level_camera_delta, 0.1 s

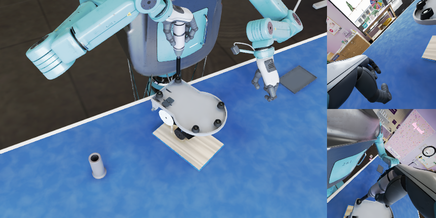R 45 612 759, 2 100 5, 90 -4 43, 27, tips 9 28 124, 24 70 126, 6 69 125. L 342 837 740, 0 100 0, -44 0 90, 21, tips 17 -22 106, 17 -72 108, 7 -43 74. Base. Camera 980, 0 78 63, 100 0 0

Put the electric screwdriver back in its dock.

R500499500500500500485t502517495i498490498m500492497 L500500500500500500499t500500500i499501499m499500500
